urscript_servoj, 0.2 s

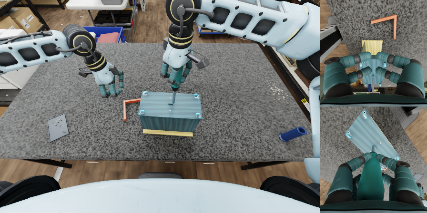R joints 101 26 -86 100 -80 97 120, 438 -51 1110, 2 -1 -100, -70 71 -3, 7, tips 22 -11 128, 19 12 129, -19 4 126, -19 -8 127. L joints 104 54 -107 108 -76 73 47, 455 173 1019, -1 -21 -98, 100 -7 0, 8, tips 19 12 109, 19 -12 109, -19 -12 110, -19 12 110. Torso joints 749. Base. Head 0 58. Camera 123 1 1435, 53 0 -85, 0 -100 0
servoj([1.7689, 0.4585, -1.5061, 1.7426, -1.3971, 1.6945, 2.0863]) # right
rq_move(240) # right
set_thumb([0.022, -0.011, 0.128]) # right
set_index([0.019, 0.012, 0.129]) # right
set_middle([-0.019, 0.004, 0.126]) # right
set_ring([-0.019, -0.008, 0.127]) # right
servoj([1.8146, 0.9439, -1.8643, 1.8927, -1.3210, 1.2735, 0.8246]) # left
rq_move(237) # left
set_thumb([0.019, 0.012, 0.109]) # left
set_index([0.019, -0.012, 0.109]) # left
set_middle([-0.019, -0.012, 0.110]) # left
set_ring([-0.019, 0.012, 0.110]) # left
set_torso([0.749])
set_base([0.000, 0.000, 0.0000])
set_head([0.0011, 1.0132])

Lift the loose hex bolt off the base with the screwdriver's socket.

servoj([1.7658, 0.4524, -1.5070, 1.7394, -1.3999, 1.6885, 2.0888]) # right
rq_move(255) # right
set_thumb([0.018, 0.008, 0.118]) # right
set_index([0.019, -0.020, 0.107]) # right
set_middle([-0.019, -0.020, 0.109]) # right
set_ring([-0.019, 0.018, 0.109]) # right
set_index([0.019, -0.011, 0.109]) # left
set_middle([-0.019, -0.011, 0.110]) # left
set_ring([-0.019, 0.012, 0.109]) # left
set_base([0.000, 0.000, -0.0002])
